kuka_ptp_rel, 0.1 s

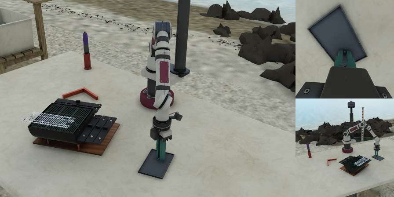R joints -40 52 87 -13 48 45, 352 296 16, 0 0 -100, -30 -95 0, 10. Camera 1178 902 839, -68 -55 -49, -64 77 1

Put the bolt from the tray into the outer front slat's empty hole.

PTP_REL {A1 -0.04, A2 0.12, A3 -0.13, A4 -0.01, A5 0.00, A6 0.04}
GRIP(7.2)
